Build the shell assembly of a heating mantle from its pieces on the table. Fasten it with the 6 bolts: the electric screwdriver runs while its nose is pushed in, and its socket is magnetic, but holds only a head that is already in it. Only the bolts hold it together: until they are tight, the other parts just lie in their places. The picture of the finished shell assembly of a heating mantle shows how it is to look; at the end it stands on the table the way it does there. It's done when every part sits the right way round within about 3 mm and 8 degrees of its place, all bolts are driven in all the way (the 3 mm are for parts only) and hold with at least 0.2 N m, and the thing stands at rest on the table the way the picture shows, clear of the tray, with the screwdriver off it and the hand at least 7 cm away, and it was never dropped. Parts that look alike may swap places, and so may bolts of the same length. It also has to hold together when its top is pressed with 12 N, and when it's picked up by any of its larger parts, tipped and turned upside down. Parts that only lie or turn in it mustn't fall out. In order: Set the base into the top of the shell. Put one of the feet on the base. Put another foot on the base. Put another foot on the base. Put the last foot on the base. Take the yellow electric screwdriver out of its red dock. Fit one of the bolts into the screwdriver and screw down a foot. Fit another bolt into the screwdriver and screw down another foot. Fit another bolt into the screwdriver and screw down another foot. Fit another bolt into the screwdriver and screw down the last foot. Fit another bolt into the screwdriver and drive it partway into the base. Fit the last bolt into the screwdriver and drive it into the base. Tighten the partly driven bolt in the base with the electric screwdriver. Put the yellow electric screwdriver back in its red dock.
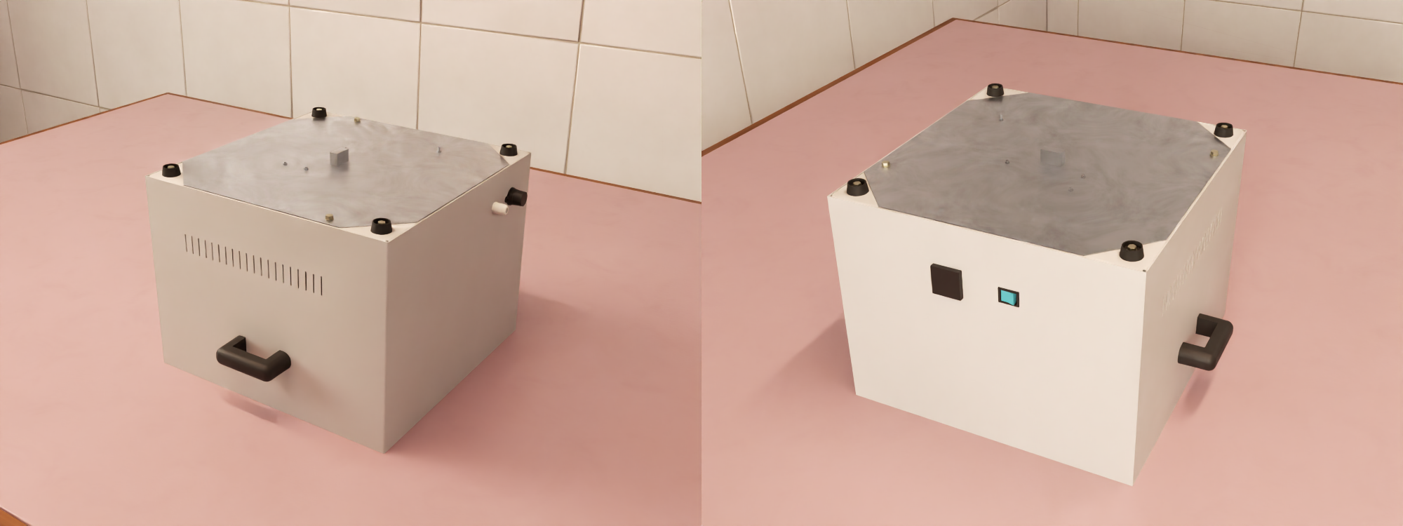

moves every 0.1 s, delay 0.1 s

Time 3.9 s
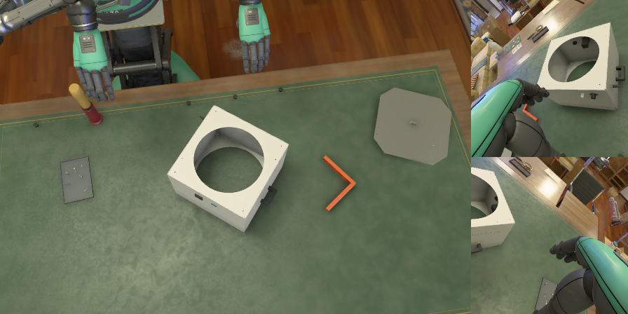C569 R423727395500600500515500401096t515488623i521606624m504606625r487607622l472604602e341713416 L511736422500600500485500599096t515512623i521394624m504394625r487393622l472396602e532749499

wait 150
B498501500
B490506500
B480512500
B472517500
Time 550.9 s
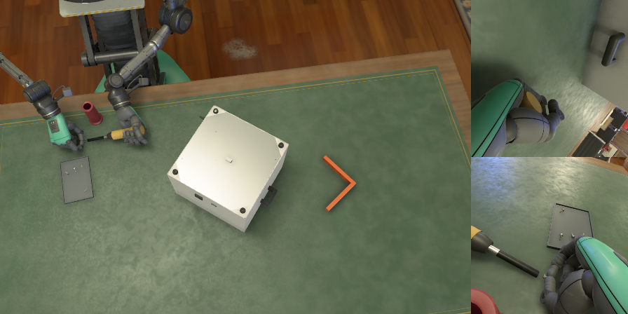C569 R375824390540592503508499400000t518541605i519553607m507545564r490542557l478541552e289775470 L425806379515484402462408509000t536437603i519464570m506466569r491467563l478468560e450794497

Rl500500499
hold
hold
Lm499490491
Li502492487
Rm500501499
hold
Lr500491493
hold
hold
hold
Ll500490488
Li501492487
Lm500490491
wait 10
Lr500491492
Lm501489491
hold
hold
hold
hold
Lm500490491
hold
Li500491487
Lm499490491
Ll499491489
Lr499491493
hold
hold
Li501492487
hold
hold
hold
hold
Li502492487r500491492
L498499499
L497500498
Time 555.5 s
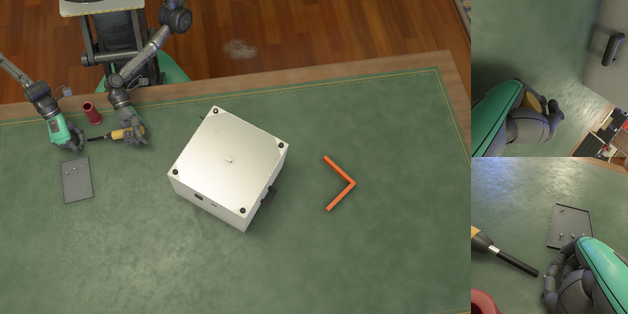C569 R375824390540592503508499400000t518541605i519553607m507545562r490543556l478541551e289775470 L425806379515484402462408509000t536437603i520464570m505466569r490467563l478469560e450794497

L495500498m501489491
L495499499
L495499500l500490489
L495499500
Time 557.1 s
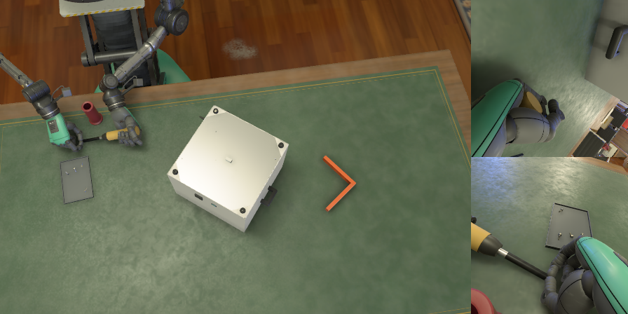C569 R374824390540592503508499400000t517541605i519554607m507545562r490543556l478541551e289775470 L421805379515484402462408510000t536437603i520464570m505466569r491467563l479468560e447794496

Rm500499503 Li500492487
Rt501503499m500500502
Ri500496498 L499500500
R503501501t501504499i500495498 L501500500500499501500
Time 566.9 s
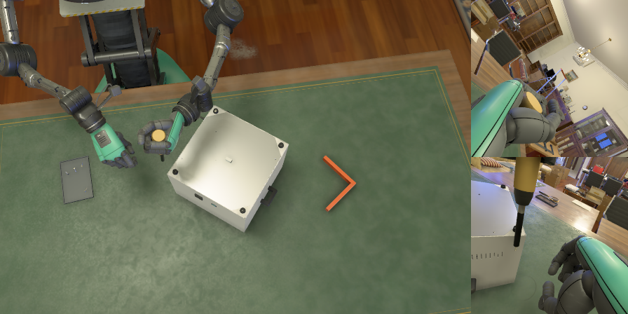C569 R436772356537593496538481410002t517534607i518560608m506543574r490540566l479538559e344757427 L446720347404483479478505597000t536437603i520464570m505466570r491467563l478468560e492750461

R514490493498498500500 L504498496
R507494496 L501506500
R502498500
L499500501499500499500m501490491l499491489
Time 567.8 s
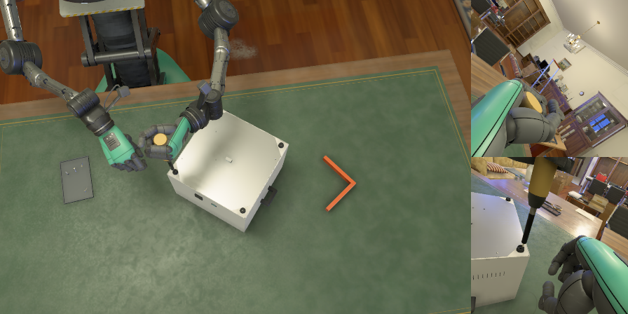C569 R441768353537593496541479411002t517534607i518560608m506543574r490540566l479538559e347753426 L447720345402488485484510598000t536437603i520464570m506466569r491467563l478469560e490748458

hold
L500498500500500499500
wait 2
Lm499490491l500490488
L499499501
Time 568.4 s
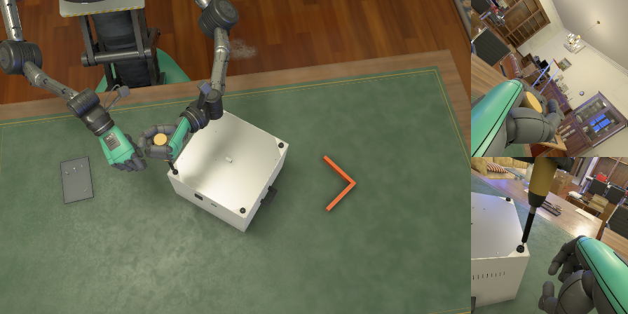C569 R441768353537593496541479411002t517534607i518560608m506543574r490540566l479538559e347753426 L447719345402488485484510598000t536437603i520464570m506466569r491467563l478469560e490748458

hold
hold
L500499501
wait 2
Ll500490489
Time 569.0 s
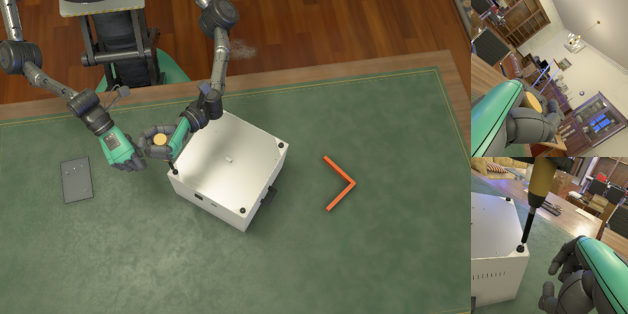C569 R441768353537593496541479411002t517534607i518560608m506543574r490540566l479538559e347753426 L447720345402488485484510598000t536437603i520464570m505466569r491467563l478469560e491748458

hold
Lm500490491
hold
hold
hold
Lr499491492
hold
Ll499490489
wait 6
Lr500491492
hold
hold
hold
hold
Lm501490491r500491493
hold
hold
hold
hold
Lm500490491l500490490
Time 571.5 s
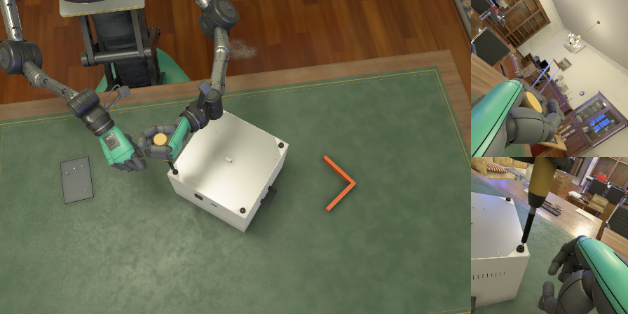C569 R441768353537593496541479411002t517534607i518560608m506543574r490540566l479538559e347753426 L447719345402488485484510598000t536437603i520464570m506466570r491467563l478468560e491748458

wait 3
Lm499490491
hold
hold
Lr500491492
Ll499491489
hold
L501500501
L502500501
L502502500
L501502500
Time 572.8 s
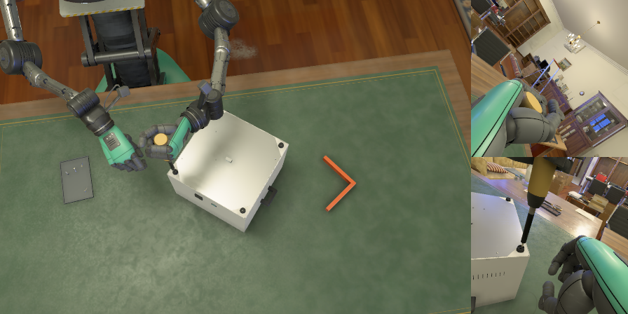C569 R441768353537593496541479411002t517534607i518560608m506543574r490540566l479538559e347753426 L447720345402489485484510598000t536437603i520464570m505466570r491467563l478468560e491748458

L500503500m500490491
L500502501l500491488
L500502501
L500501501
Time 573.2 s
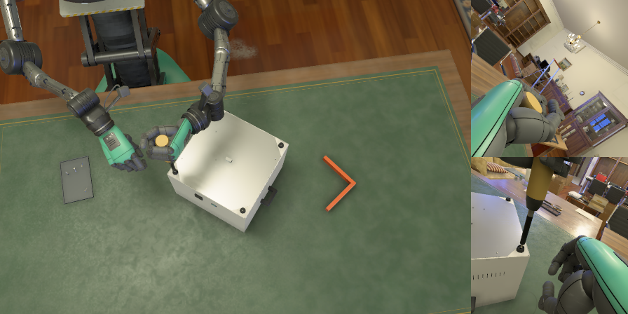C569 R441768353537593496541479411002t517534607i518560608m506543574r490540566l479538559e347753426 L448722345402489485484510598000t536437603i520464570m505466570r491467563l478468560e490749459

L500501501
L500501501
L500501501
L500501501
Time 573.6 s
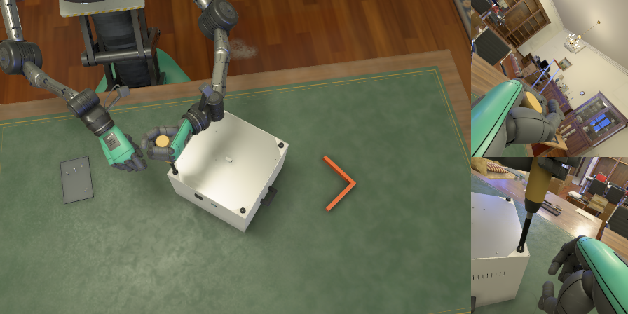C569 R441768353537593496541479411002t517534607i518560608m506543574r490540566l479538559e347753426 L448722345402488485484510598000t536437603i520464570m505466569r491467563l478468560e490750459

L499502501
hold
L500499500
hold
hold
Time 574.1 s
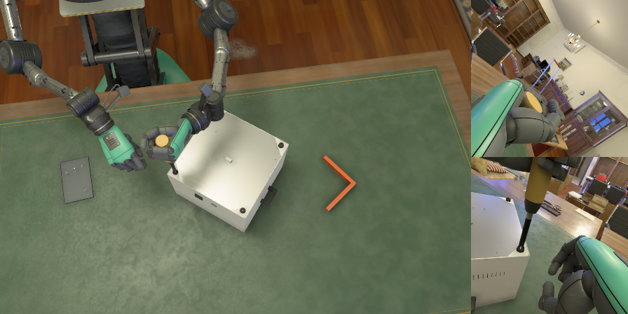C569 R441768354537593496541479411002t517534607i518560608m506543574r490540566l479538559e347753426 L447722346402489485484510598000t536437603i520464570m505466569r491467563l478468560e490750459

hold
hold
hold
hold
Lr499491493
hold
hold
hold
hold
hold
Lm501490491
hold
hold
hold
hold
Lm500490491r500491492
hold
hold
Lm499490491
hold
hold
hold
hold
hold
hold
Lr500491493
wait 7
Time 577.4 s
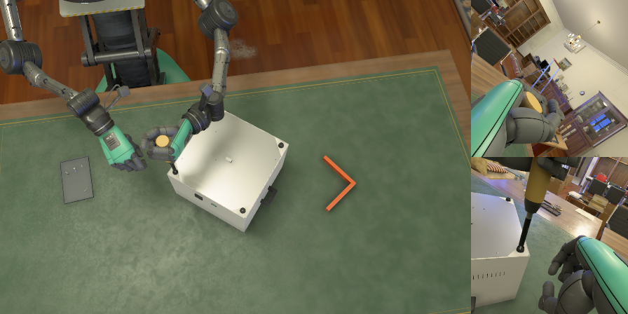C569 R441768353537593496541479411002t517534607i518560608m506543574r490540566l479538559e347753426 L448722345402489485484510598000t536437603i520464570m505466569r491467563l478468560e490750459

Lm500489491
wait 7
Ll500490488
Li502492487
hold
hold
L499498501
L499497500
L499497500
Li501492487
L499499500
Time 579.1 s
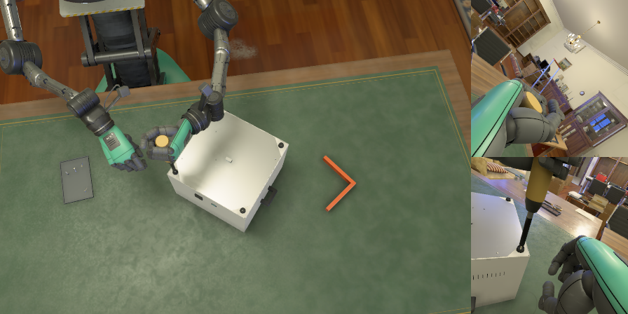C569 R441768353537593496541479411002t517534607i518560608m506543574r490540566l479538559e347753426 L447722345402489485484510598000t536437603i520464570m505466570r491467563l478468560e490749459

L500500500
hold
L500500501
L499501501
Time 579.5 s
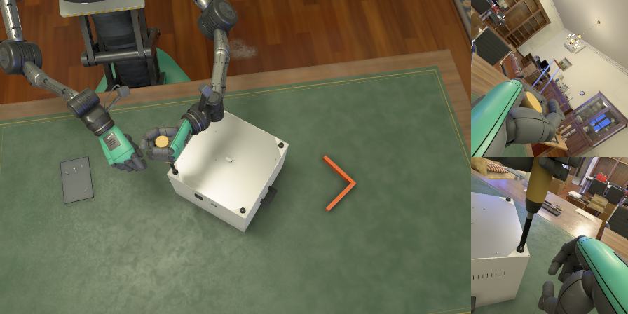C569 R441768353537593496541479411002t517534607i518560608m506543574r490540566l479538559e347753426 L448722345402488485484510598000t536437603i520464570m505466570r491467563l478468560e490750458

L499501501
L499502501r499491492
L499502500
L500499500
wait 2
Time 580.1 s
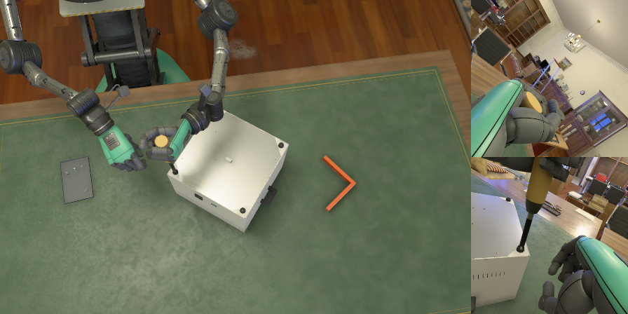C569 R441768353537593496541479411002t517534607i518560608m506543574r490540566l479538559e347754426 L447722345402489485484510598000t536437603i520464570m505466570r490467563l478468560e490750459

hold
Ll499491489
hold
hold
hold
Lr500491493
hold
hold
hold
hold
hold
hold
Li501491487
hold
Ll500490488
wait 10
Lm501490491
hold
hold
Lm500490491
hold
Lr500491492
hold
hold
hold
Lm499490491
hold
hold
Ll499491489
Lr500491493
hold
hold
hold
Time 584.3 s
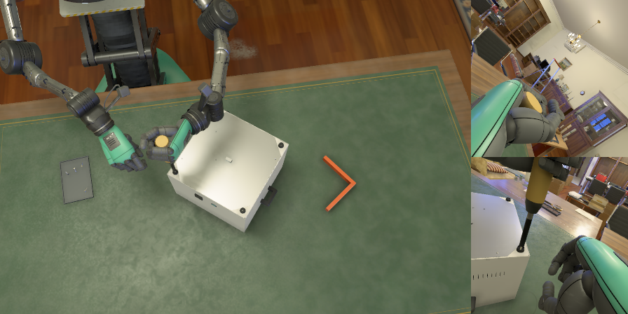C569 R441768353537593496541479411002t517534607i518560608m506543574r490540566l479538559e347753426 L447722345402489485484510598000t536437603i520464570m505466569r491467563l478468560e490750459

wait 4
L499498500l500490489
L499497500
hold
L500497500m500490491
L500498500
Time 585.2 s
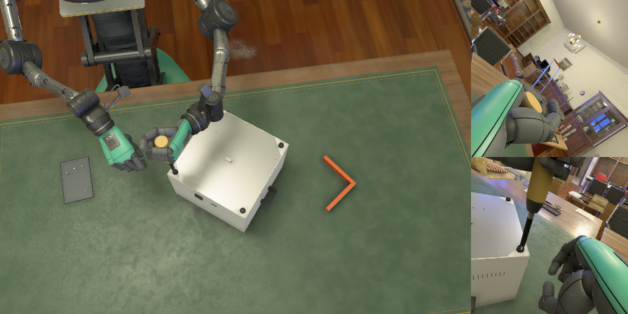C569 R441768353537593496541479411002t517534607i518560608m506543574r490540566l479538559e347753426 L447722345402489485484510598000t536437603i520464570m505466569r491467563l478468560e490749458

L500500501
L500501501
L500501500
L500501500
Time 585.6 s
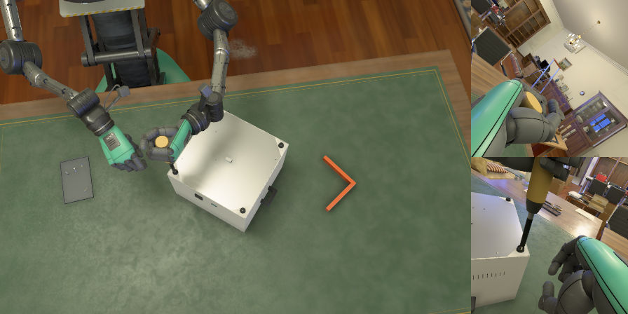C569 R441768353537593496541479411002t517534607i518560608m506543574r490540566l479538559e347753426 L447722345402488485484510598000t536437603i520464570m505466569r491467563l478468560e490750458

L499502501
L499503501
L500499500
hold
hold
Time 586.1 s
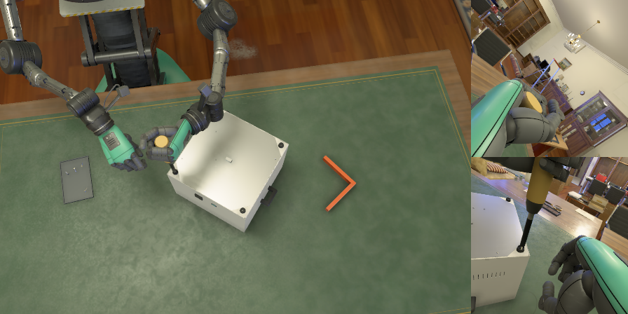C569 R441768354537593496541479411002t517534607i518560608m506543574r490540566l479538559e347754426 L447722345402489485484510598000t536437603i520464570m505466569r491467563l478468560e490750458

Ll499491488
hold
hold
hold
hold
hold
Lr499491492
Ll500490488
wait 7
Lr500491493
hold
hold
Li501492487
hold
hold
hold
hold
Lm500489492
hold
hold
L500498501
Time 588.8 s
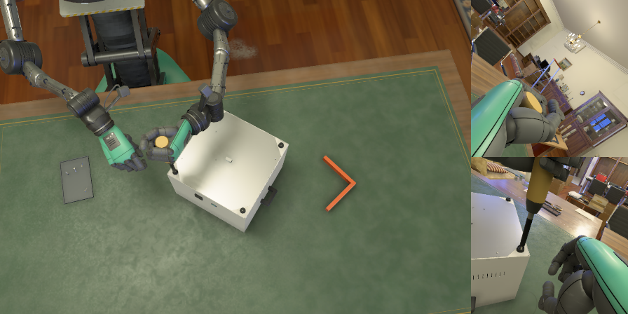C569 R441768353537593496541479411002t517534607i518560608m506543574r490540566l479538559e347753426 L447722345402489485484510598000t536437603i520464570m506465570r491467563l478468560e490750458

L501497501l499491489
hold
L501497501m500490491
hold
hold
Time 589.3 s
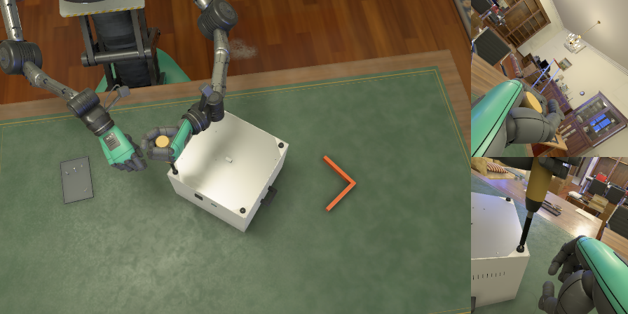C569 R441768353537593496541479411002t517534607i518560608m506543574r490540566l479538559e347753426 L448722345402488485484510598000t536437603i520464570m506466570r491467563l478468560e490749458

L500499501
L500500501
L500501501l500490488
L499501501
L499501500
L499501500
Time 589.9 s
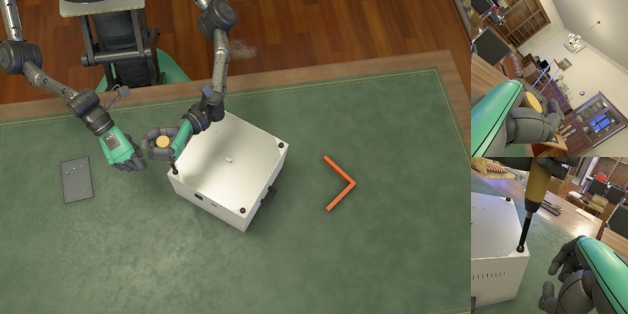C569 R441768353537593496541479411002t517534607i518560608m506543574r490540566l479538559e347753426 L448722345402488485484510598000t536437603i520464570m506466570r491467563l478468560e490750459

L499502501
hold
L500499500
hold
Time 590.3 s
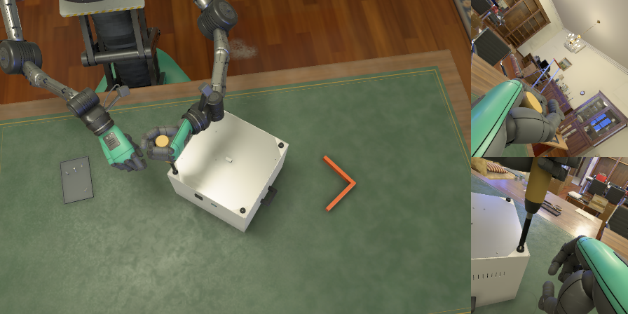C569 R441768354537593496541479411002t517534607i518560608m506543574r490540566l479538559e347753426 L448722345402489485484510598000t536437603i520464570m506466570r491467563l478468560e490750458

hold
hold
hold
Lr500491492
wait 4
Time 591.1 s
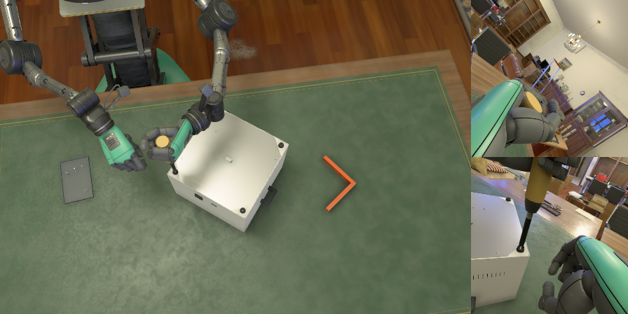C569 R441768353537593496541479411002t517534607i518560608m506543574r490540566l479538559e347753426 L448722345402489485484510598000t536437603i520464570m506466570r491467563l478468560e490750458

hold
hold
hold
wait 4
Lr500491493
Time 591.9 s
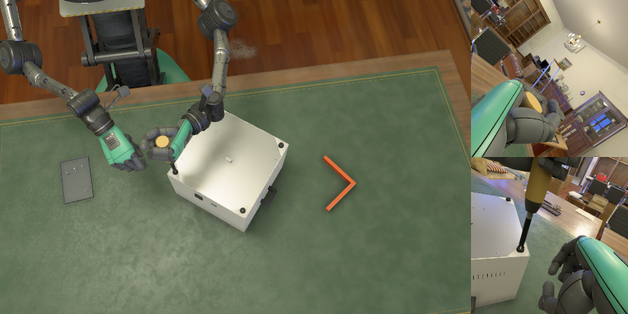C569 R441768353537593496541479411002t517534607i518560608m506543574r490540566l479538559e347753426 L448722345402489485484510598000t536437603i520464570m506466570r491467563l478468560e490750458

hold
Ll499491489
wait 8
Ll500490489
hold
hold
hold
hold
hold
Lm499490491
L500498501
L499497501l500491488
hold
L498498501
hold
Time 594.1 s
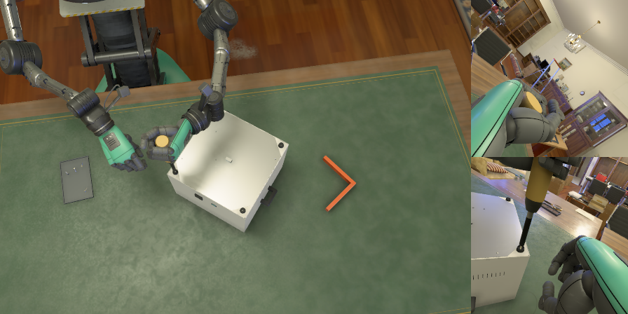C569 R441768353537593496541479411002t517534607i518560608m506543574r490540566l479538559e347753426 L447722345402489485484510598000t536437603i520464570m505466569r491467563l478468560e490750459

L499499501m500490491
L500500501r499491492
L500501501
hold
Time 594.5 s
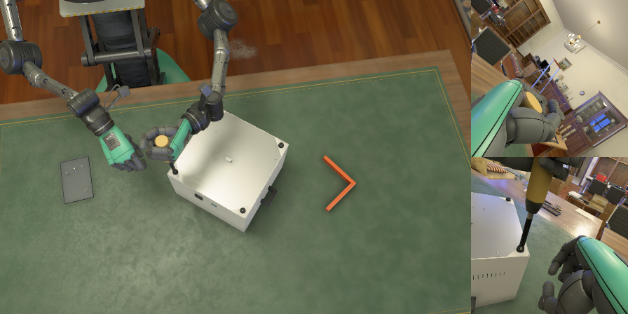C569 R441768353537593496541479411002t517534607i518560608m506543574r490540566l479538559e347753426 L447722345402488485484510598000t536437603i520464570m505466569r490467563l478468560e490750459

L499501501
Ll499491489
L500499500
Lm500490491
hold
Lr500491493
hold
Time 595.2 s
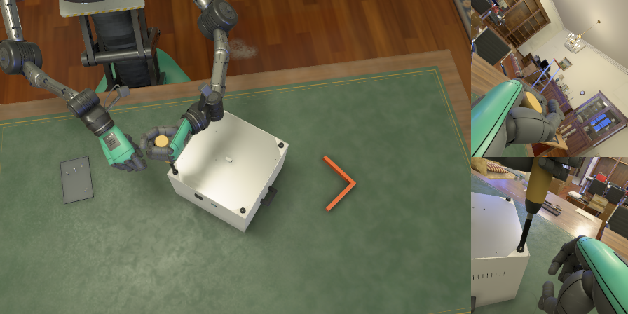C569 R441768353537593496541479411002t517534607i518560608m506543574r490540566l479538559e347753426 L447722345402489485484510598000t536437603i520464570m505466569r491467563l478468560e490750459

Ll500490488
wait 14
Ll500490489
hold
Lr500491492
hold
hold
hold
Ll499491489
hold
hold
hold
Lr500491493
hold
Lm501489491
hold
hold
hold
Lm500490491l500490488
hold
hold
hold
Lm499490491
hold
hold
hold
hold
hold
hold
hold
hold
L500497500
hold
hold
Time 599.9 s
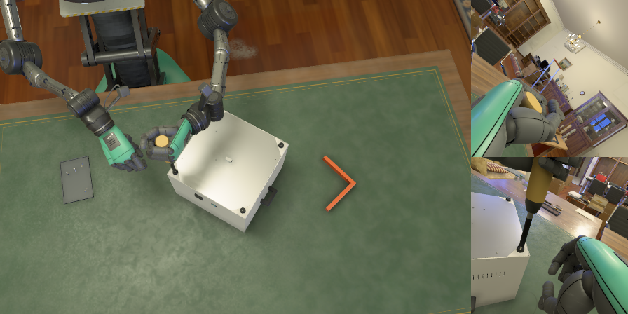C569 R441768353537593496541479411002t517534607i518560608m506543574r490540566l479538559e347753426 L447722345402489485484510598000t536437603i520464570m505466569r491467563l478468560e490750458

L499499500
L499500500
L500501500l499491489
L500501501
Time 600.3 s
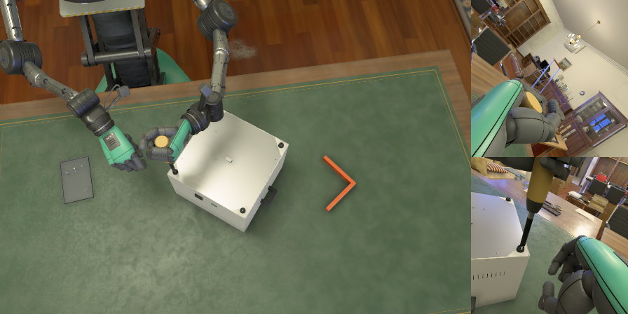C569 R441768353537593496541479411002t517534607i518560608m506543574r490540566l479538559e347753426 L447722345402489485484510598000t536437603i520464570m505466569r491467563l478468560e490750458

L500501501
hold
L500502500
L500499500
Lm500489491
hold
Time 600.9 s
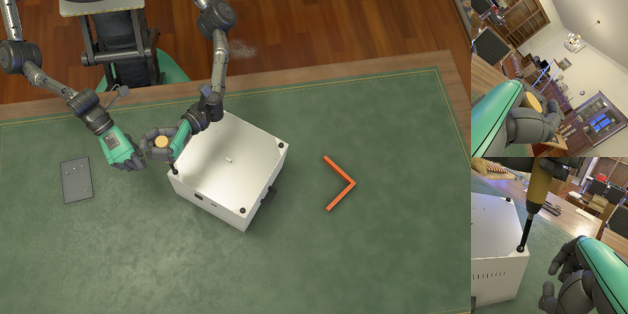C569 R441768354537593496541479411002t517534607i518560608m506543574r490540566l479538559e347754426 L447722345402489485484510598000t536437603i520464570m505466569r491467563l478468560e489750458

Ll500490488
hold
hold
hold
hold
hold
hold
Lr499491492
hold
hold
hold
hold
Lr500491492
hold
hold
hold
hold
hold
hold
hold
Lm500490491
Lr500491493
hold
hold
hold
hold
hold
hold
hold
hold
hold
Ll499491489
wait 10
Ll500490488
hold
hold
hold
L500498500i502492487
L500497500
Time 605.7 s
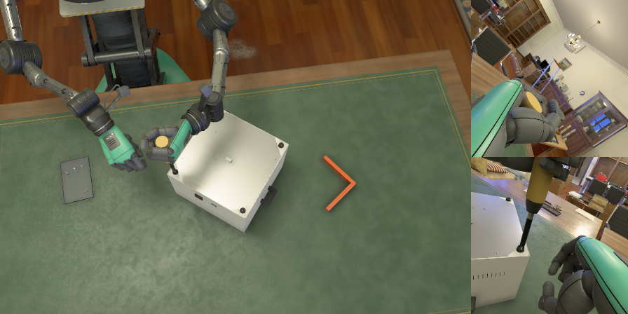C569 R441768353537593496541479411002t517534607i518560608m506543574r490540566l479538559e347753426 L447722345402489485484510598000t536437603i520464570m506466569r491467563l478468560e489750458

L501497500
hold
hold
L500499501
L500500501
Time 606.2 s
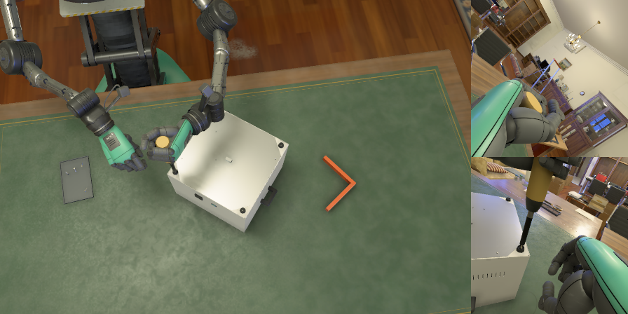C569 R441768353537593496541479411002t517534607i518560608m506543574r490540566l479538559e347753426 L448722345402488485484510598000t536437603i520464570m506466569r491467563l478468560e489750458

L500501501r500491492
L500501500i501491487
L499501500
L499501500
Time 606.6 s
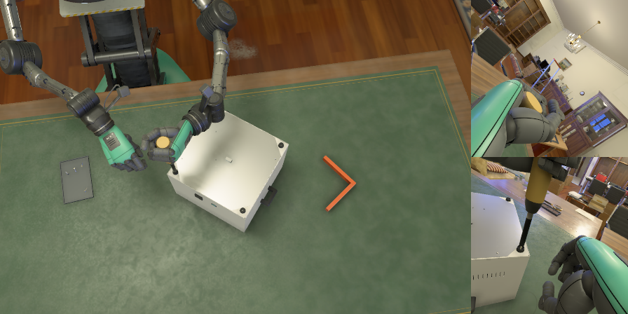C569 R441768353537593496541479411002t517534607i518560608m506543574r490540566l479538559e347753426 L448723345402488485484510598000t536437603i520464570m506466569r491467563l478468560e489750458

L499501501
L499501501
L500501501
hold
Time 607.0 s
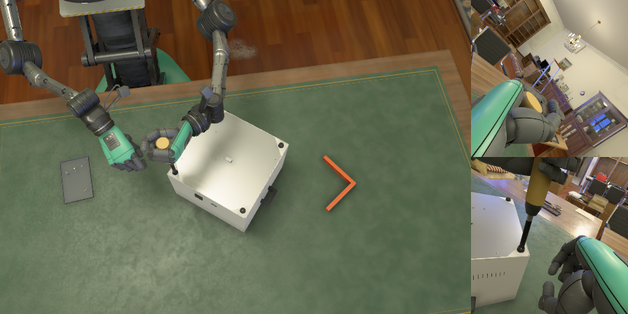C569 R441768353537593496541479411002t517534607i518560608m506543574r490540566l479538559e347753426 L448724345402489485484510598000t536437603i520464570m506466569r491467563l478468560e489751458

L500500501
L500501501
L500502501
L500499500
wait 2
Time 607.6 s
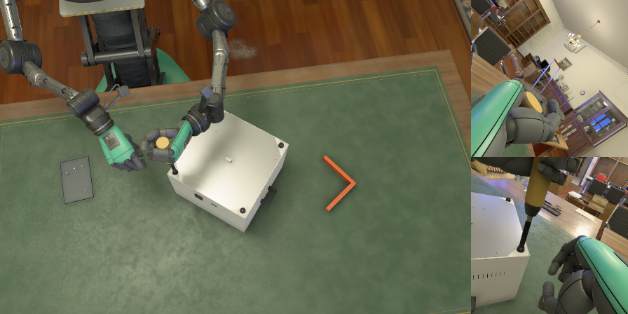C569 R441768353537593496541479411002t517534607i518560608m506543574r490540566l479538559e347753426 L448724345402489485484510598000t536437603i520464570m506466569r491467563l478468560e489751458

hold
hold
hold
Lr499491493
hold
hold
hold
Li501491487r500491493l499491489
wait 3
L500498501
hold
L499497501
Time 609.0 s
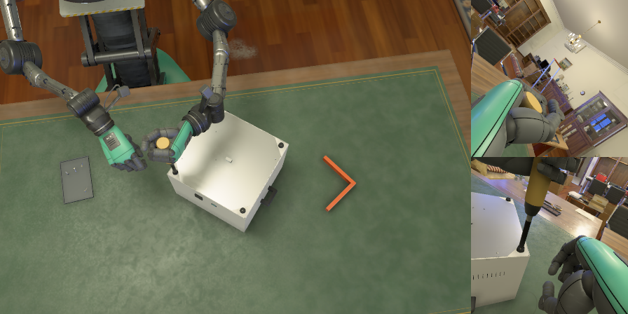C569 R441768353537593496541479411002t517534607i518560608m506543574r490540566l479538559e347753426 L448724345402489485484509598000t536437603i520464570m506466569r491467563l478468560e489751458

L499498501
L499500501
L499501501l500490489
L499501501
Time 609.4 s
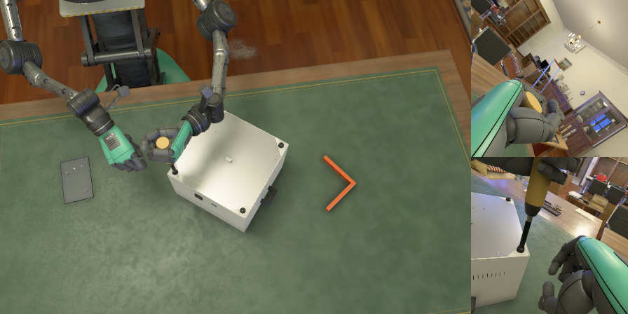C569 R441768353537593496541479411002t517534607i518560608m506543574r490540566l479538559e347753426 L448724345402489485484510598000t536437603i520464570m506466569r491467563l478468560e489751458

hold
L499501500
L500502500
L500499500
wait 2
Lr500491492
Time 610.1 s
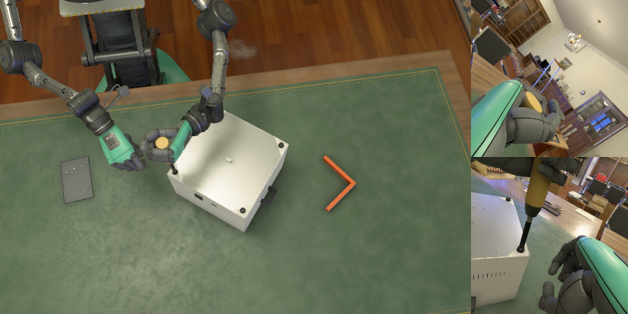C569 R441768353537593496541479411002t517534607i518560608m506543574r490540566l479538559e347754426 L447724345402489485484509598000t536437603i520464570m506466569r491467563l478468560e489751458

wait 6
Ll499491488
Lm499489492
hold
L499500500
L499501500
L499502500
Lm500490491l500490488
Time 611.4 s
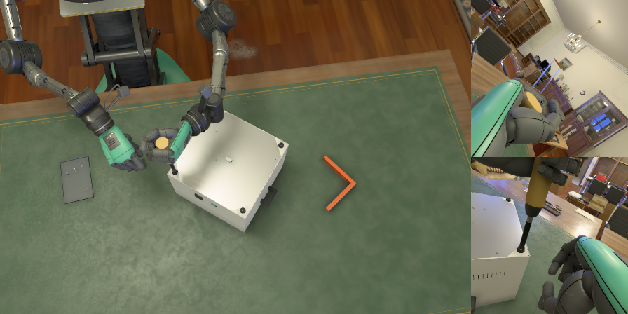C569 R441768354537593496541479411002t517534607i518560608m506543574r490540566l479538559e347753426 L447724345402489485484510598000t536437603i520464570m505465570r491467563l478469560e489751458

hold
L500502500
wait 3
L500503500
L500504500
L499505500l500490489
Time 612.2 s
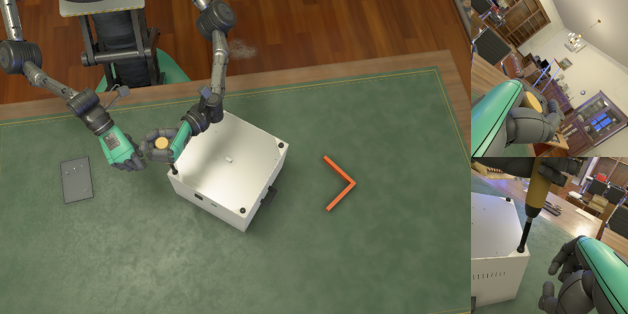C569 R441768354537593496541479411002t517534607i518560608m506543574r490540566l479538559e347753426 L447724345402490485484510598000t536437603i520464570m505466570r491467563l478469559e489751458

L499506499
hold
hold
hold
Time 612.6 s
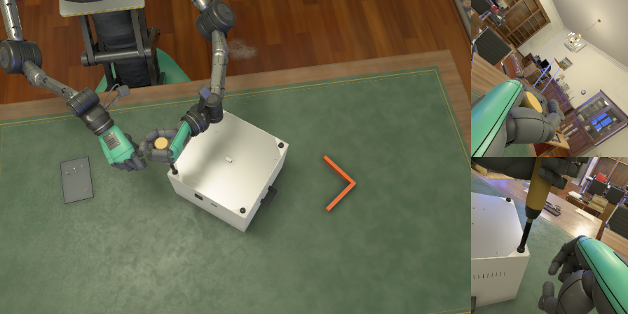C569 R441768354537593495541479411002t517534607i518560608m506543574r490540566l479538559e347753426 L447725345402490485484510598000t536437603i520464570m505466570r491467563l479468560e489751458

Lr500491493
hold
L500504500l499490489
Lm500490491
